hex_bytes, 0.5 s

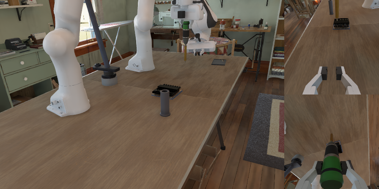R 233 157 1290, 1 100 2, 64 1 -77, 35. L 343 357 1459, -37 45 -81, -89 9 45, 17. Camera 1251, -2 39 92, 100 6 0

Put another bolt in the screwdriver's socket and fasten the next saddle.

2E99668AE800800800AFB52268F3B471F3F4A0FC99
